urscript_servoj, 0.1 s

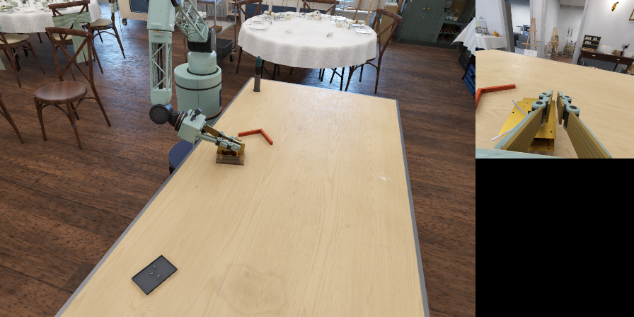R joints 103 54 109 84 69 -161, 171 -786 100, 90 -21 -38, -23 -97 0, 13. Torso joints 50. Base. Camera 69 -1916 867, 8 80 -59, 100 -8 2
servoj([1.7964, 0.9431, 1.8974, 1.4652, 1.1999, -2.8170])
rq_move(236)
set_torso([0.050])
set_base([0.000, 0.000, 0.0000])

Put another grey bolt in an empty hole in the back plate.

servoj([1.7964, 0.9283, 1.9010, 1.4610, 1.2012, -2.8055])
